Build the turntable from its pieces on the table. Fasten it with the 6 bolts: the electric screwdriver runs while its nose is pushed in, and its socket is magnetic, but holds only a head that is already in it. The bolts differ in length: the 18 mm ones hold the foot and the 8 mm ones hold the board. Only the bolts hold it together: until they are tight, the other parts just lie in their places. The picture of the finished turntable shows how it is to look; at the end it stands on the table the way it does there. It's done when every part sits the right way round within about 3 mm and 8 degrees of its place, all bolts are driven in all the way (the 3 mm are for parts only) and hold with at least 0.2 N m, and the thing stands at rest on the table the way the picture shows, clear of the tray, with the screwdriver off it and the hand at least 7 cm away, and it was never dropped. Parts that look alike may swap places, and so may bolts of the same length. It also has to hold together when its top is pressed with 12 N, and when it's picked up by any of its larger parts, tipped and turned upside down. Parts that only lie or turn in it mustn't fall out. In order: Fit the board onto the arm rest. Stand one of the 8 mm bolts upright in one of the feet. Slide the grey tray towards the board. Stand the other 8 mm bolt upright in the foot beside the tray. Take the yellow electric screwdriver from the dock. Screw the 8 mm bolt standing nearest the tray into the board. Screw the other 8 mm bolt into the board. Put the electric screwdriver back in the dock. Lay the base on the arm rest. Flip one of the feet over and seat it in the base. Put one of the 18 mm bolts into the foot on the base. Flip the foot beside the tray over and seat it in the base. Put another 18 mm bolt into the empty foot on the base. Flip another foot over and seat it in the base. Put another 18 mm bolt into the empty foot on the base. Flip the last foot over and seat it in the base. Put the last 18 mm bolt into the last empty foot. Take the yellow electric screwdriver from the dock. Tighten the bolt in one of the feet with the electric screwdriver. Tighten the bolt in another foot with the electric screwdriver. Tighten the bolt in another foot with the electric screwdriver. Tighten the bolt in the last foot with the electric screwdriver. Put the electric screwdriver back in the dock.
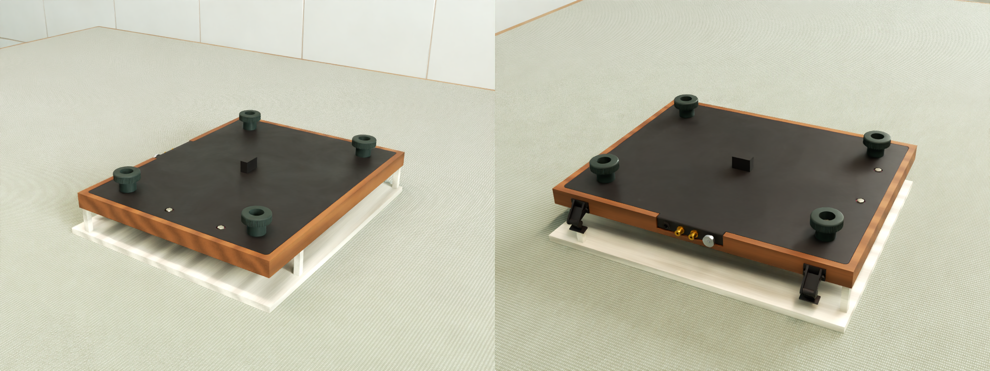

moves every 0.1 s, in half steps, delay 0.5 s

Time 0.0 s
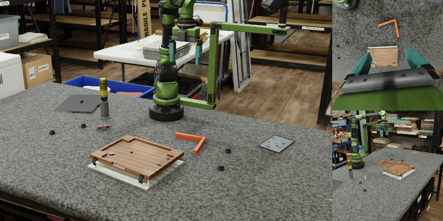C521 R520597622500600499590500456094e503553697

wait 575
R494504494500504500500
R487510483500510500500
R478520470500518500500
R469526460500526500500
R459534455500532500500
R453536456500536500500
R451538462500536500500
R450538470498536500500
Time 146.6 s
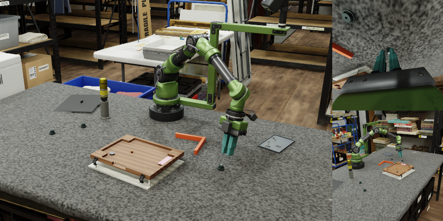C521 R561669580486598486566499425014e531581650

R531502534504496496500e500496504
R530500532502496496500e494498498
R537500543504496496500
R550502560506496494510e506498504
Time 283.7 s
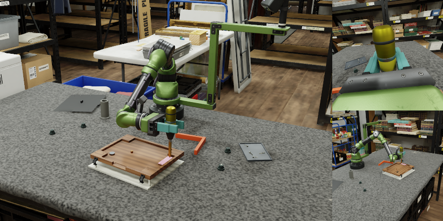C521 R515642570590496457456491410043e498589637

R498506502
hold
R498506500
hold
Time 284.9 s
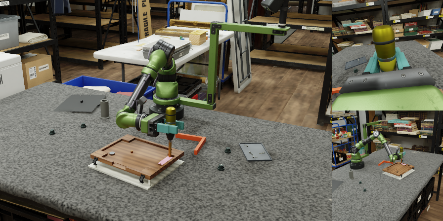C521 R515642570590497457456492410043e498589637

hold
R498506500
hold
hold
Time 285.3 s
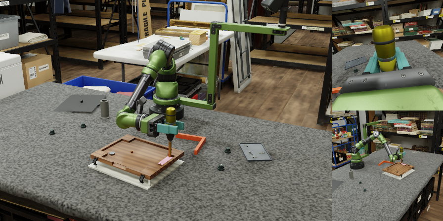C521 R515643570590497457456492410043e498590636

hold
R498506502
hold
hold
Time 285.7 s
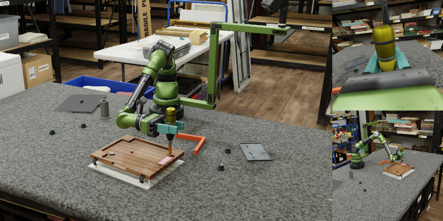C521 R515643570590497457456492410043e498590636

hold
hold
hold
R498508500
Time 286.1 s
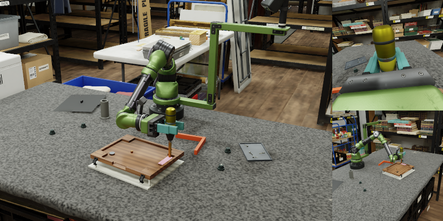C521 R515643570590496457456492410043e498590636

hold
hold
hold
hold
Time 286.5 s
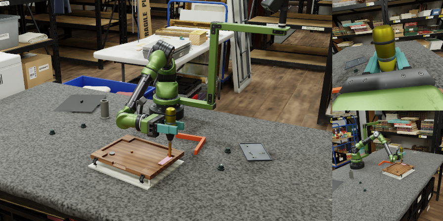C521 R515643570590496457456492410043e498590636

R500506502
hold
hold
R498506500
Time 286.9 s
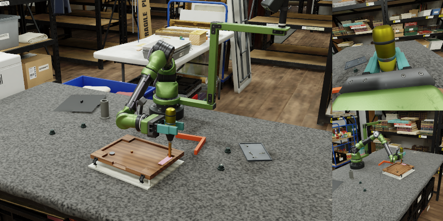C521 R515643570590496457456492410043e498590636

hold
hold
R500504500
R500498500
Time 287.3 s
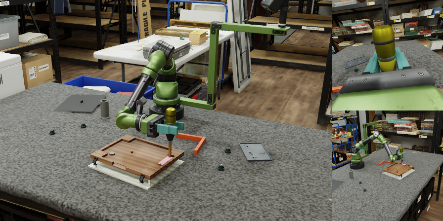C521 R515643570590497457457492410043e498590636

R500496500500498502500
R500498502500494500500
R500498502498492500500
R500496502498494500500
R500494500
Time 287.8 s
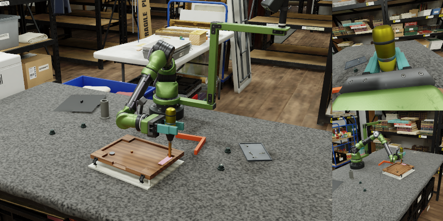C521 R515643570590497457456492410043e498590636

R498492500500498500500
R498490500
hold
hold
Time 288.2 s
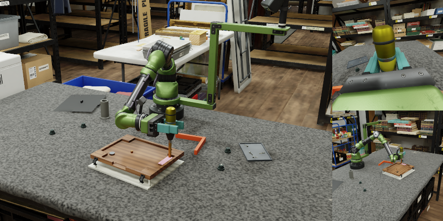C521 R515642570592497461461492408043e497590636

hold
hold
hold
hold
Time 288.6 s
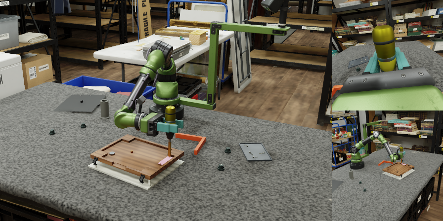C521 R515641570592497462461492408043e497590636

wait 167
R502496500
R504484500
R510472499
R522468498
R532472498
R536480499500502500500
R540488497
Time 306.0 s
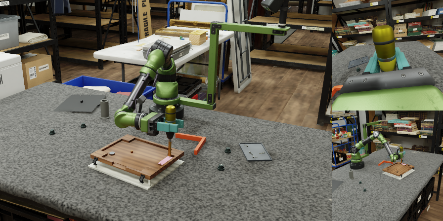C521 R515641570592497462461492408042e497590637

R554492498500502500500
R568494497500502500500e551492510
R566494497502502500500
R556496496
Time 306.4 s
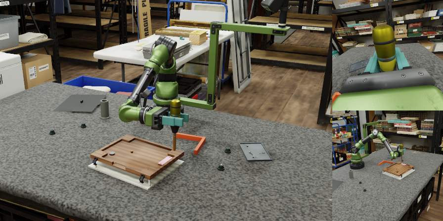C521 R521634570592497461461492408042e502585640

R544496497500502500500
R542500499500502500500
R552504500500502500500
R566510499500502500500
